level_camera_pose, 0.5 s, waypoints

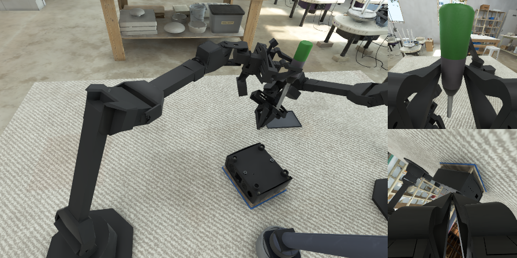R 256 532 522, -40 40 -82, 83 53 -15, 2. L 290 299 522, 99 14 -3, -3 -1 -100, 32. Camera 625, 3 73 68, 100 -5 0
R564633381460540418583553485002 L572575381599514497497499400032

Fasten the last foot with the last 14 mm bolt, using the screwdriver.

R572623384451508413586517453000 L572575381599514497497500400027
